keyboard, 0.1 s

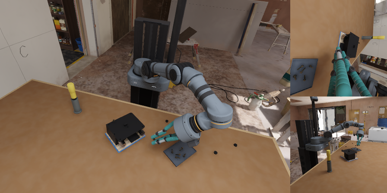R 90 579 410, -64 75 16, -76 -60 -26, 15. Base. Camera 704, 5 63 78, 100 -8 0

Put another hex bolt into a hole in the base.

> a6 r3 w1 k2 e2 j2 x5
